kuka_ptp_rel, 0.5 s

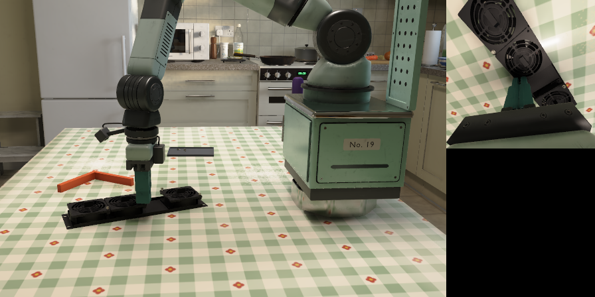R joints 11 58 28 110 -58 27 -114, 438 53 43, 0 0 -100, -12 -99 0, 5. Camera 362 1009 400, -10 -96 -25, -100 10 1

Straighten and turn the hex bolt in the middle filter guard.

PTP_REL {A1 -0.03, A2 0.02, A3 0.05, A4 -0.06, A5 0.01, A6 0.06, A7 0.02}
GRIP(0.0)
